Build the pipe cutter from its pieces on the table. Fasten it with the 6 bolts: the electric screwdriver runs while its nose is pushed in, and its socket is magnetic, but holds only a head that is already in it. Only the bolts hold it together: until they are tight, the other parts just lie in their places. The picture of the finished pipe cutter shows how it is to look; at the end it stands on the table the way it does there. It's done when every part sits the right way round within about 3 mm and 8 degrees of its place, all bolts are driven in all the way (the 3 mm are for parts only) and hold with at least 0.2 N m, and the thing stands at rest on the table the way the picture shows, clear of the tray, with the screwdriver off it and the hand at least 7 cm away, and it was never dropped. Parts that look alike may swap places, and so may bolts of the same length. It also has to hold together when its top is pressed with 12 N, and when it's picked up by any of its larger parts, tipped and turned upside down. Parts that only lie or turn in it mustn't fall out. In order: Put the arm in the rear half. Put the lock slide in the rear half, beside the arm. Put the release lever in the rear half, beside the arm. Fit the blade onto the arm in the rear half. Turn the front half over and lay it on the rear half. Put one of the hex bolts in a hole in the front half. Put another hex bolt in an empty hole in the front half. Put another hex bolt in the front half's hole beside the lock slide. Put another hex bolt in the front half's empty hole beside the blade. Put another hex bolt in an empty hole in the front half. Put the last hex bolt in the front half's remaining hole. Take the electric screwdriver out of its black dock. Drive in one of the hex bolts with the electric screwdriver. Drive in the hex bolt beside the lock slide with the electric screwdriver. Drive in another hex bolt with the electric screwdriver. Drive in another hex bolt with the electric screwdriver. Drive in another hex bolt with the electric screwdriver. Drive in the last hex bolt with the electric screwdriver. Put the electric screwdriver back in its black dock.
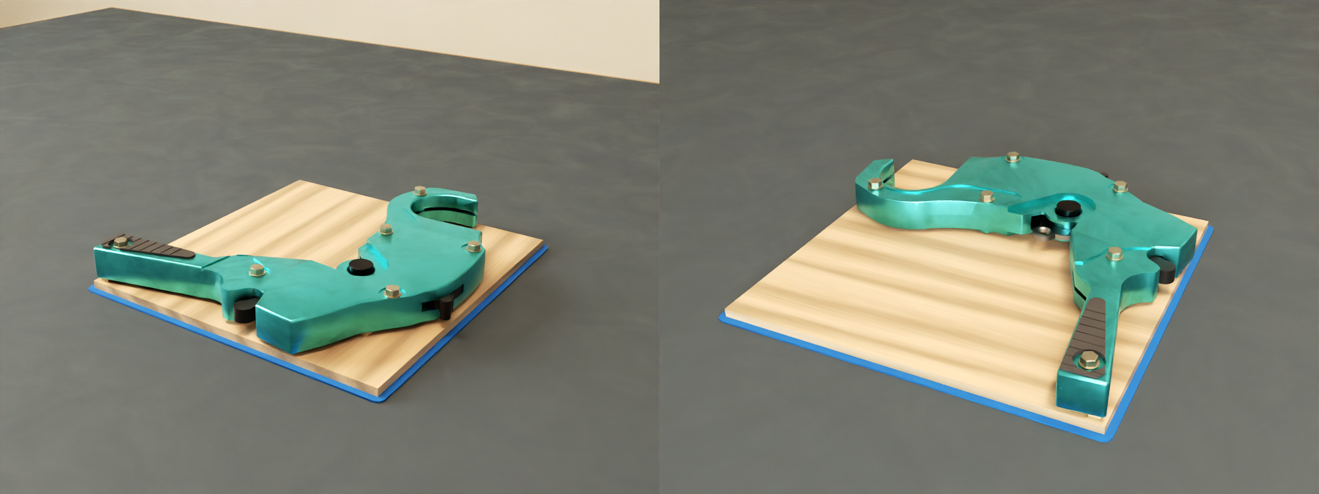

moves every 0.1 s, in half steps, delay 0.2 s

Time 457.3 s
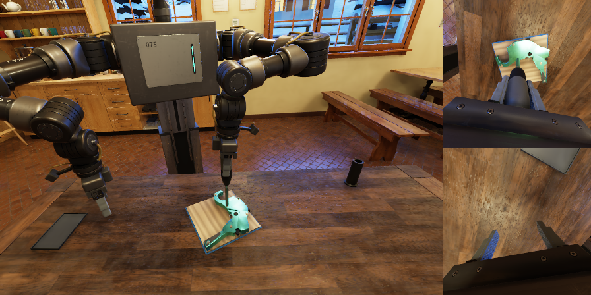C528 R405607362500600500443500582080e350515354 L498593383491600499508499400035e558506402

L444494555e441456473
L453502547
L468496533
L486496518
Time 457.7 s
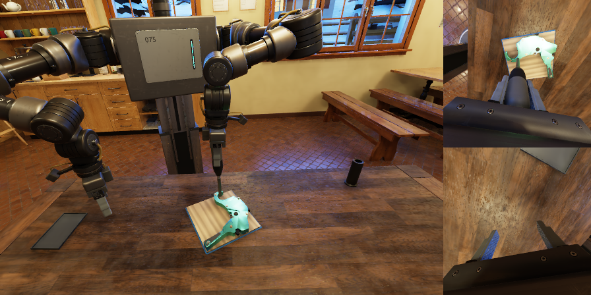C528 R405608362499600500443500582080e350517354 L490590392493600498508499400035e550499398

L496498508
hold
hold
hold
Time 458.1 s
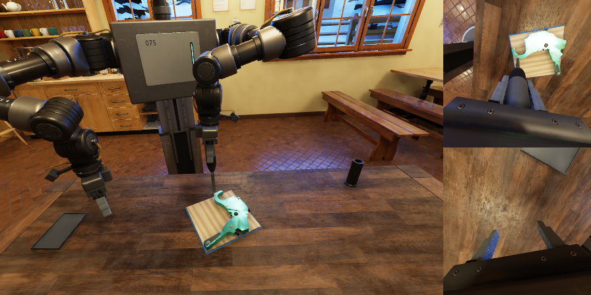C528 R405608362500600500443500582080e350517354 L485590396493600499508499400035e546498397

hold
hold
hold
hold
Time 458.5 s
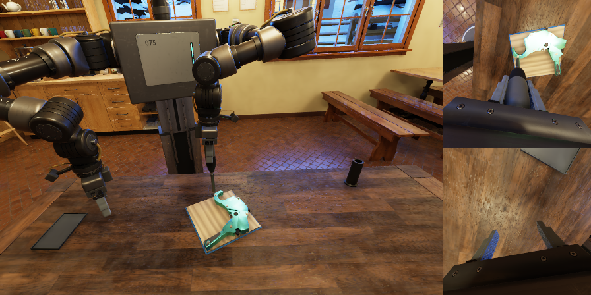C528 R404608362500600500443500582080e350517354 L485590396493600499508500400035e546498397

hold
hold
hold
hold
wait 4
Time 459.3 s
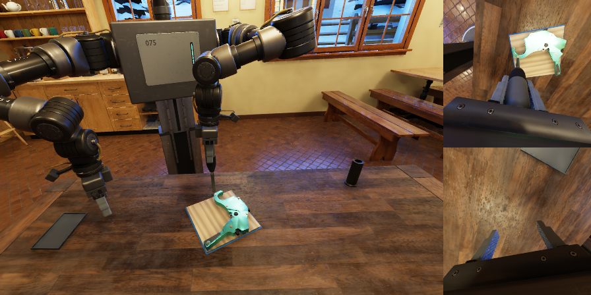C528 R405608362500600500443500582080e350517354 L485590396493600499508499400035e546498397

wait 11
L504500502
L508504504
L508506504503502500500
L504508502
L503508500500500500500
